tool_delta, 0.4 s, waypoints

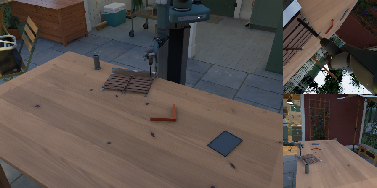R -7 700 1468, -90 11 -41, 42 10 -90, 0, tips 35 63 103, 20 37 69, 5 35 70. Base. Camera 880, -1 55 83, 100 1 0

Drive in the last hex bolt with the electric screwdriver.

R501522501500501500500t499502499i501511487m501509487 B500500500
